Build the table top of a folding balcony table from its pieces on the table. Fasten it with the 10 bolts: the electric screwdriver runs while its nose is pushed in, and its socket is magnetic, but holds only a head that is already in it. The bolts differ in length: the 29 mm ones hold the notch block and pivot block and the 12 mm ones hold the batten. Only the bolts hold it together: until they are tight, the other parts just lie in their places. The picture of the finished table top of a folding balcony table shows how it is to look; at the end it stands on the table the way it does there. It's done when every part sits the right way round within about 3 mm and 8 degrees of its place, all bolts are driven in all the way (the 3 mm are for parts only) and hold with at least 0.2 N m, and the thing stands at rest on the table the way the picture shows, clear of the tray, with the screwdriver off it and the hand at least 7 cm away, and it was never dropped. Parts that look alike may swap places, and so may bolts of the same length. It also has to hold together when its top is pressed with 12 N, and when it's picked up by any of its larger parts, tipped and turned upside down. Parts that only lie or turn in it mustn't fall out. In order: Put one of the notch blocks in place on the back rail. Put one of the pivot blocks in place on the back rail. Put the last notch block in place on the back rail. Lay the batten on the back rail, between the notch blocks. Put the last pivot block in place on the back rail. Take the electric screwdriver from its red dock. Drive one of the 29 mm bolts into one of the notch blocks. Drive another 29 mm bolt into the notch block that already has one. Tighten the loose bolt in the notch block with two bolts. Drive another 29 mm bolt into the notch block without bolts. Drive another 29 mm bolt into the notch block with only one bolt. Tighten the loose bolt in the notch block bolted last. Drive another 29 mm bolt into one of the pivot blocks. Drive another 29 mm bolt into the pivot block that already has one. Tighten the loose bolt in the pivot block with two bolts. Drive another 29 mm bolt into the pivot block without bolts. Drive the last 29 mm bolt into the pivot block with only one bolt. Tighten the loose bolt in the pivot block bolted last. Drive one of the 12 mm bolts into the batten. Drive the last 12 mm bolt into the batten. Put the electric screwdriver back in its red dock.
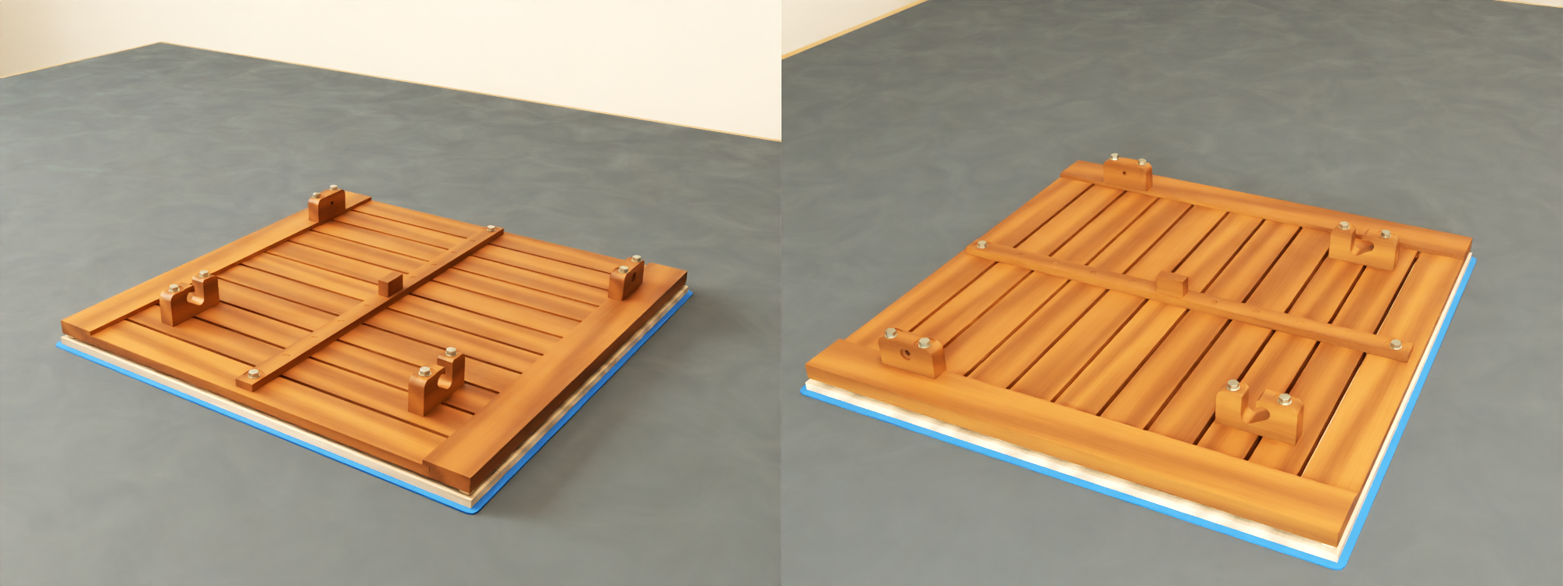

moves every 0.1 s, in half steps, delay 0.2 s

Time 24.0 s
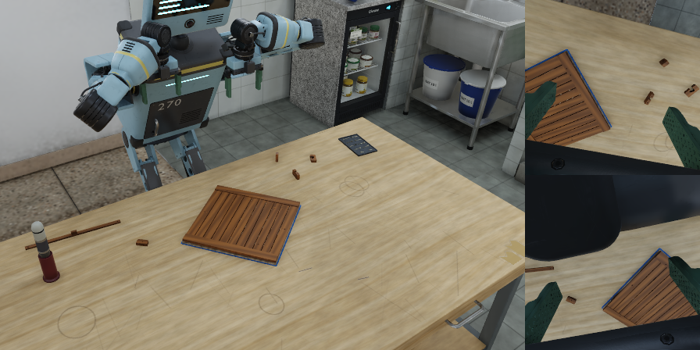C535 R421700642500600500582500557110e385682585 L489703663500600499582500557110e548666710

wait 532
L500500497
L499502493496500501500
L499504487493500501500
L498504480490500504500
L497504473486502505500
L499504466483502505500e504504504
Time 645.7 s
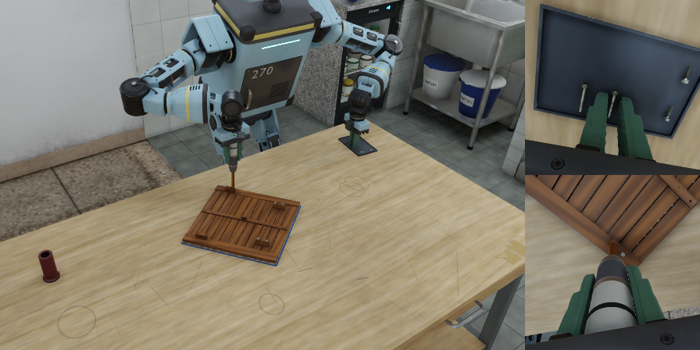C535 R481750626501600498418500443031e404693632 L602787715500600500547500412012e638705778

hold
hold
hold
hold
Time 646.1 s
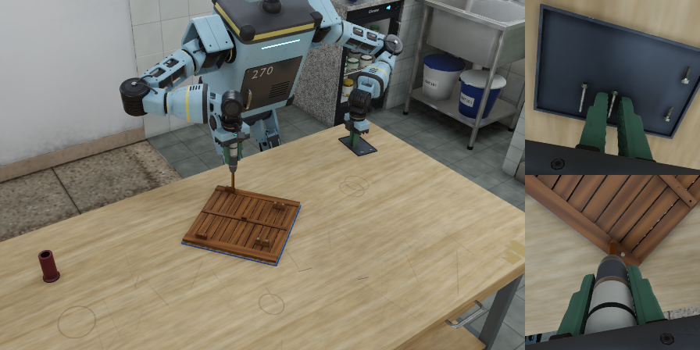C535 R481750626501600498418500443031e404693632 L602787715500600500547500412012e638705778

hold
L501500499500498500488
R499506499
R499504499 L500502500500500500500
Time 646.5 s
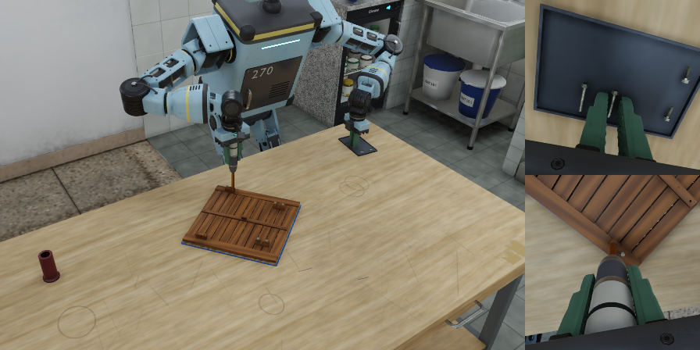C535 R481750626501600498418500443031e404693632 L602787715500600500548500412005e638705778

R500500500
R501494499
R501492499
R501490499
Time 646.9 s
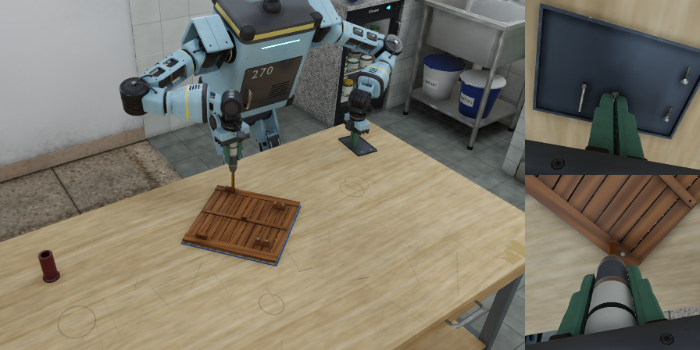C535 R481749626501600499418500443031e403693632 L602787715500600499548500412002e638705778

R501484499
R501484499
R500490500
R500492500
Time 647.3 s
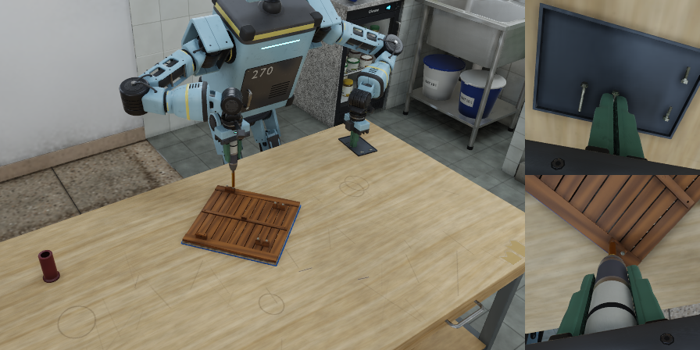C535 R481747626501600498418500443031e403693632 L602787715500600499548500412002e638705778

R501494501
hold
hold
hold
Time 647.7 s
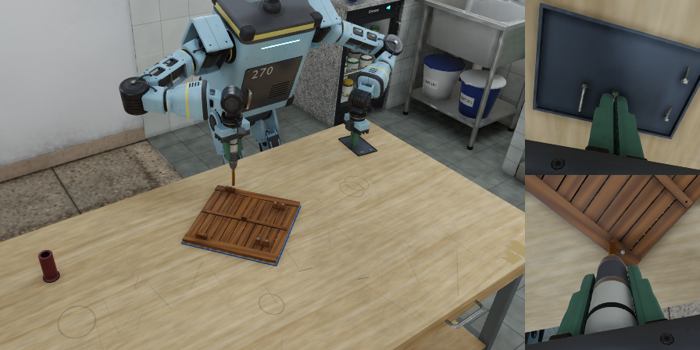C535 R481746626501600498418500443031e404692631 L602787715500600500548500412002e638705778

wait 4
R497498500
R494500500
R493500504
R491500505
R491500505
R493500504
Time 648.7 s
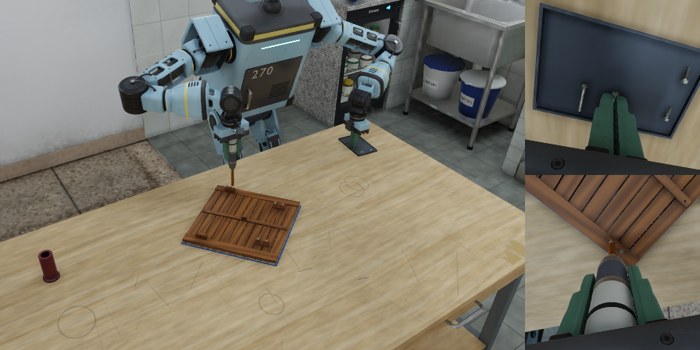C535 R480746626501600498418500443031e402691632 L602787715500600500548500412002e638705778

R491498505
R490498504
R490500504
R490500501
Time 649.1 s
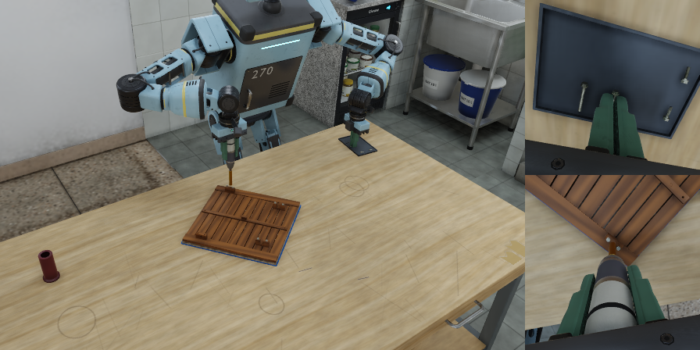C535 R478746627501600498418500443031e400690634 L602787715500600500548500412002e638705778

R490502501
R493504501
hold
R500502500
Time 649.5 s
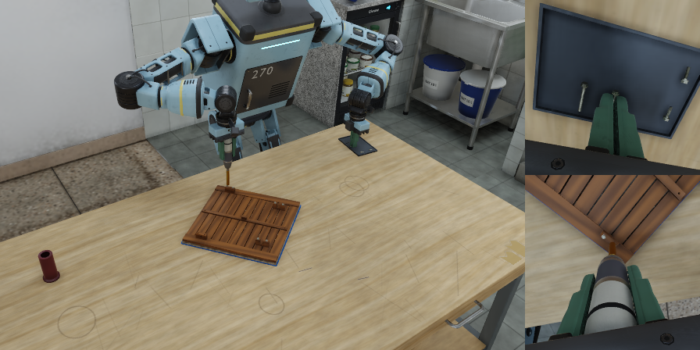C535 R476747627501600498418500443031e398689635 L602787715500600500548500412002e638705778

R501502501
hold
R500502503
R496502501
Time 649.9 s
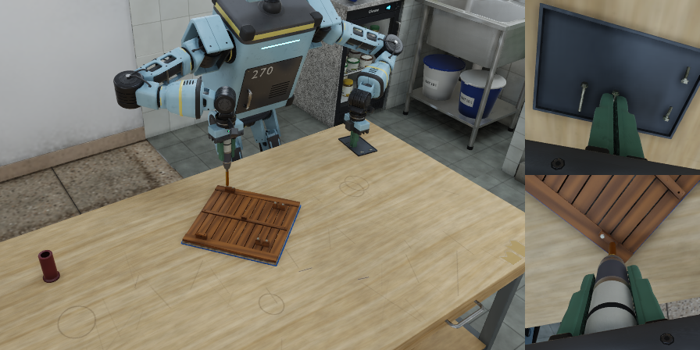C535 R476748627501600498418500443031e398689635 L602787715500600499548500412002e638705778

hold
R496502498
R499502499
R500500497
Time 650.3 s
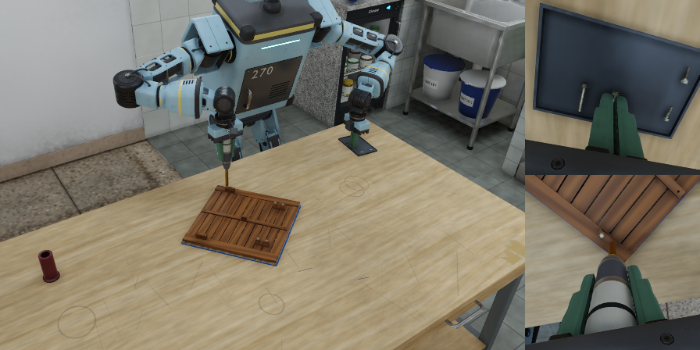C535 R475748628502600498418500443031e398688636 L602787715500600500548500412002e638705778

R501500499
hold
R501502501
R499502501
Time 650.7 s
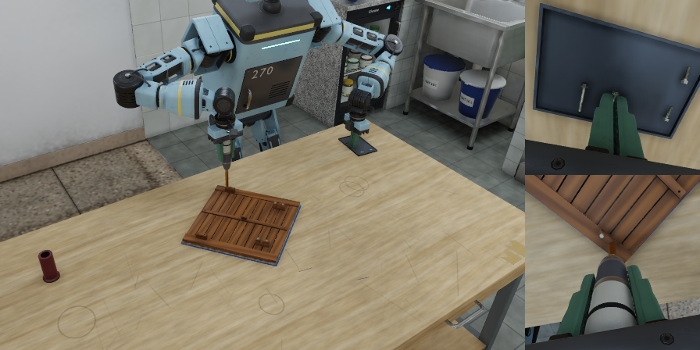C535 R476748627501600499418500443031e398689636 L602787715500600500548500412002e638705778

R499504501
R499506501
R499508501
R499508501
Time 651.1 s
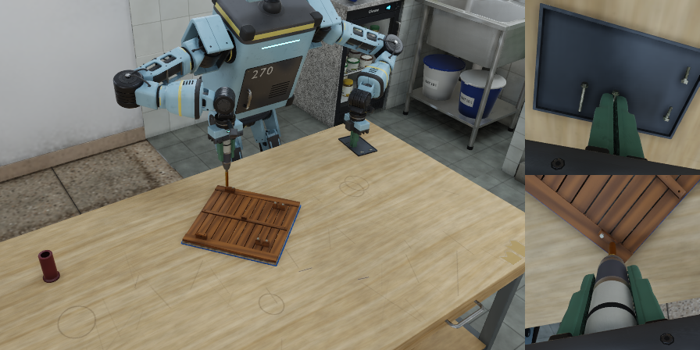C535 R475748628501600498418500443031e398689636 L602787715500600499548500412002e638705778

R499508501
R497510500
hold
hold
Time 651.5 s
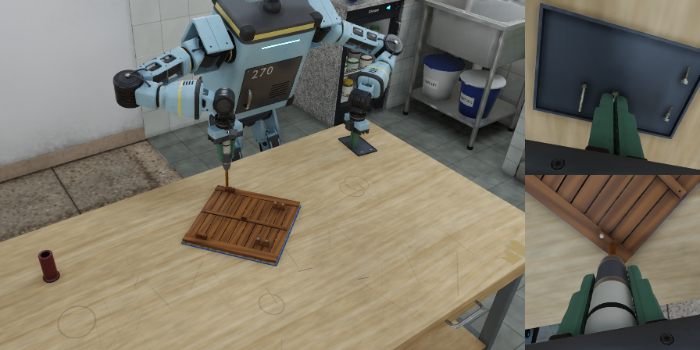C535 R475749628502600498418500443031e398689636 L602787715500600499548500412002e638705778

hold
hold
R499508501
R497508500
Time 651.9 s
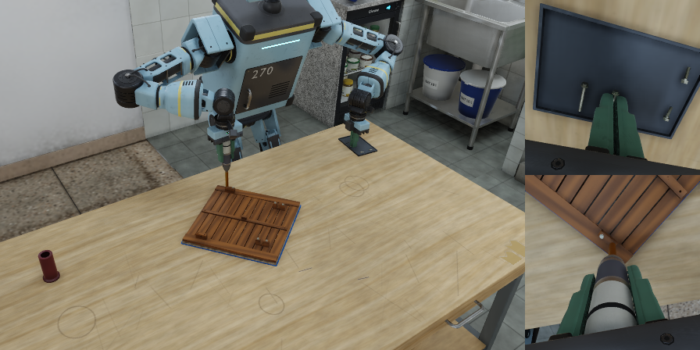C535 R475749628502600498418500443031e397689636 L602787715500600499548500412002e638705778

hold
hold
R500508500
hold
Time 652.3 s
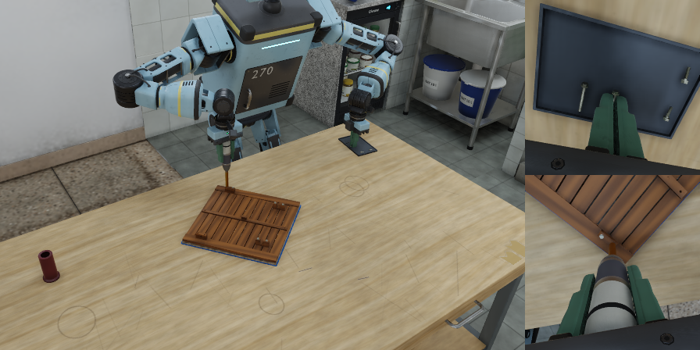C535 R475749628502600498418501443031e397688636 L602787715500600499548500412002e638705778

hold
hold
hold
hold
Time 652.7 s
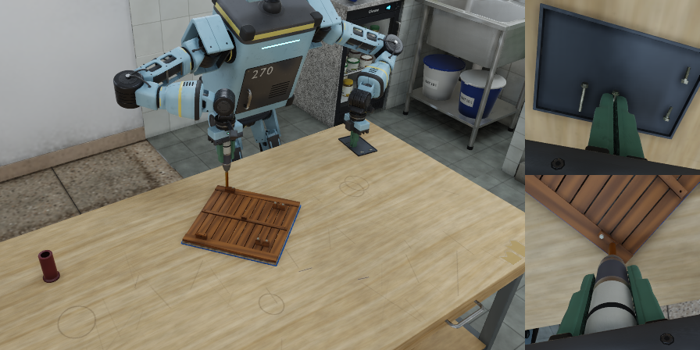C535 R475750628502600498418500443031e398689636 L602787715500600499548500412002e638705778

R500506500
hold
hold
R499506501
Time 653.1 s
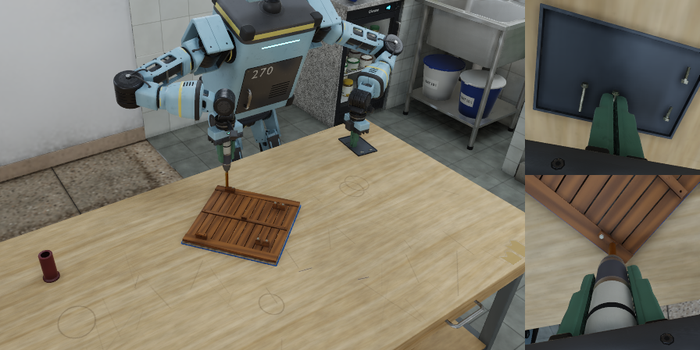C535 R476750628501600498418500443031e398689636 L602787715500600499548500412002e638705778

hold
hold
hold
hold
